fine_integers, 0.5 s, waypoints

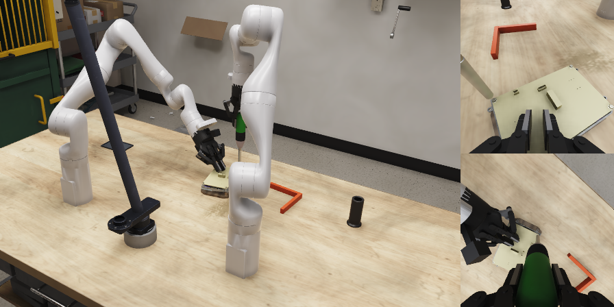R 497 -57 234, 0 1 -100, 62 -78 -1, 35. L 447 2 60, -19 -72 -66, -96 26 -1, 14. Camera -912 -861 917, 77 46 -45, 52 -85 2
49748,-5738,23431,-29540,-10339,-69,3534,44660,158,5992,14478,-19022,6597,1416

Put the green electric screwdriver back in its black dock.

49719,-6118,24928,-29540,-10337,-64,2579,44618,324,5252,14578,-19057,6505,1400
